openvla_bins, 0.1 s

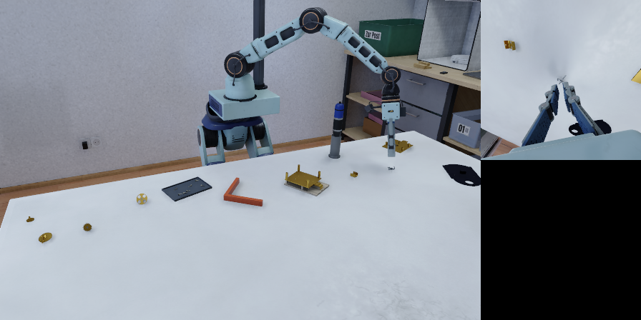R 570 -34 1438, 8 98 16, 37 -17 91, 13. Base. Camera 663, -1 -90 -43

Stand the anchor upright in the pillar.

127 126 129 118 105 123 24 128 128 128
